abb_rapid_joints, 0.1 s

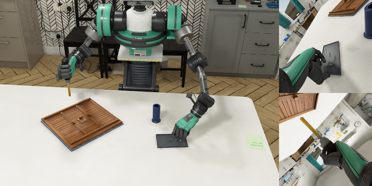R joints 18 37 -7 128 -14 -70 -53, 548 -382 283, 48 -87 -4, 85 48 -24, 0, tips 36 65 102, 20 37 70, 5 35 70, -9 29 69, -21 28 68. L joints 60 27 -30 45 75 -68 -63, 654 254 24, 3 -4 -100, -56 83 -5, 4, tips 18 -33 106, 18 -61 108, 7 -44 74, -10 -40 66, -21 -39 59. Torso joints 232. Base. Camera 1855 156 1027, -84 -7 -53, -9 100 0
T_ROB_R: MoveAbsJ [18.0,36.6,-6.6,128.1,-14.1,-70.4,-52.7], vmax, fine, tool0;
T_ROB_R: g_MoveTo 0.0;
T_ROB_R: Set_thumb [36.1,65.4,101.5];
T_ROB_R: Set_index [19.9,37.0,69.9];
T_ROB_R: Set_middle [5.3,35.0,70.4];
T_ROB_R: Set_ring [-8.9,29.3,68.6];
T_ROB_R: Set_little [-21.1,27.8,67.8];
T_ROB_L: MoveAbsJ [59.7,26.6,-30.4,44.6,74.8,-68.3,-63.4], vmax, fine, tool0;
T_ROB_L: g_MoveTo 4.4;
T_ROB_L: Set_thumb [17.6,-33.2,105.9];
T_ROB_L: Set_index [18.2,-61.5,107.8];
T_ROB_L: Set_middle [6.6,-43.8,73.9];
T_ROB_L: Set_ring [-10.4,-40.0,65.9];
T_ROB_L: Set_little [-21.4,-38.9,59.1];
Set_torso [231.7];
Set_base [0.0,0.0,0.0];

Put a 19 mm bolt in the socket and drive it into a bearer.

T_ROB_R: MoveAbsJ [18.2,36.5,-6.5,128.2,-13.7,-70.7,-52.8], vmax, fine, tool0;
T_ROB_R: Set_thumb [33.5,71.2,97.9];
T_ROB_R: Set_index [20.3,45.0,53.0];
T_ROB_R: Set_middle [5.2,43.9,52.7];
T_ROB_R: Set_ring [-10.6,41.3,46.5];
T_ROB_R: Set_little [-22.1,40.7,43.8];
T_ROB_L: MoveAbsJ [59.5,26.7,-30.4,44.8,74.6,-68.2,-63.2], vmax, fine, tool0;
T_ROB_L: g_MoveTo 4.5;
T_ROB_L: Set_thumb [17.6,-33.0,105.9];
T_ROB_L: Set_middle [5.7,-43.2,73.4];
T_ROB_L: Set_little [-21.3,-38.2,59.2];
